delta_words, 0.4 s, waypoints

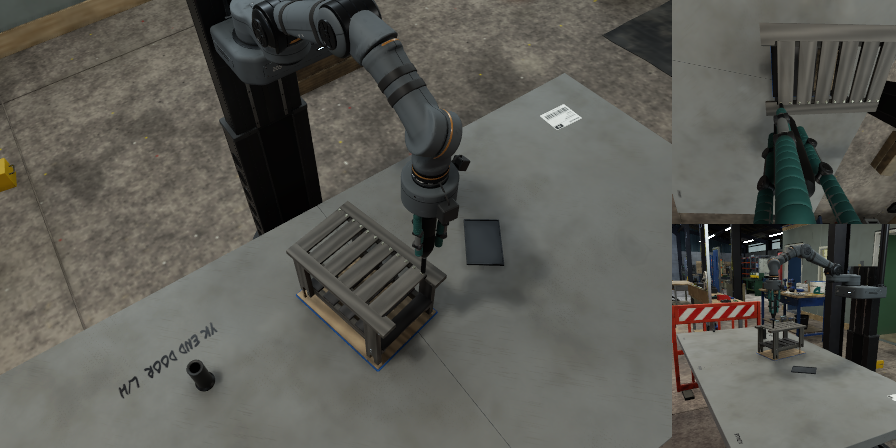R 104 911 630, 1 100 0, -100 1 7, 37. Base. Camera 1242, -7 80 60, 100 8 0

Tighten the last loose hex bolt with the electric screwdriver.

R left 1 down 4 near 1 tipaway 0 close 17 B500500500
